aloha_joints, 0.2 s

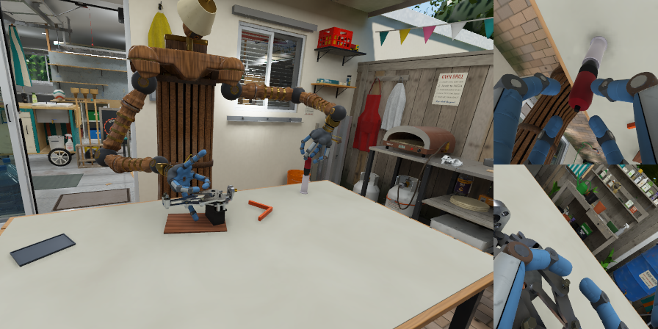R joints 94 30 -126 121 -2 -20 116, 660 -37 173, 84 53 -12, 53 -85 0, 22, tips 0 -20 163, 146 0 158, 0 21 163, -146 0 158. L joints 92 91 -101 98 104 -99 -142, 417 627 226, -36 -22 -91, 77 48 -42, 65, tips 0 43 179, 42 0 179, 0 -42 179, -42 0 179. Torso joints 347. Base. Camera 1549 -221 540, -89 36 -27, 36 93 7
[1.599, 1.582, -1.758, 1.704, 1.821, -1.731, -2.483, 0.33, 0.000, 0.043, 0.179, 0.042, 0.000, 0.179, 0.000, -0.042, 0.179, -0.042, 0.000, 0.179, 1.648, 0.524, -2.206, 2.111, -0.038, -0.344, 2.025, 0.11, 0.000, -0.020, 0.163, 0.146, 0.000, 0.158, 0.000, 0.021, 0.163, -0.146, 0.000, 0.158, 0.347, 0.000, 0.000, 0.000]

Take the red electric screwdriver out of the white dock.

[1.593, 1.554, -1.787, 1.694, 1.788, -1.703, -2.488, 0.34, 0.000, 0.043, 0.178, 0.042, 0.000, 0.179, 0.000, -0.043, 0.178, -0.043, 0.000, 0.178, 1.649, 0.523, -2.207, 2.110, -0.039, -0.342, 2.025, 0.11, 0.000, -0.020, 0.163, 0.145, 0.000, 0.158, 0.000, 0.020, 0.163, -0.147, 0.000, 0.157, 0.348, 0.000, 0.000, 0.000]
